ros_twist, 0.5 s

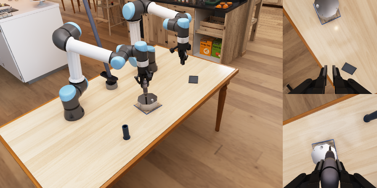R 457 -52 235, 1 1 -100, -35 -94 -1, 31. L 540 261 301, 1 0 -100, -87 50 -1, 13. Camera 1403 -985 1093, -59 56 -58, 72 69 -8

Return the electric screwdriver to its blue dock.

right_twist: {linear: {x: 0.020, y: -0.061, z: 0.070}, angular: {x: 0.00, y: 0.00, z: 0.00}}
right_gripper: {position: 0.021}
left_twist: {linear: {x: 0.000, y: 0.000, z: 0.000}, angular: {x: 0.00, y: 0.00, z: 0.00}}
left_gripper: {position: 0.013}
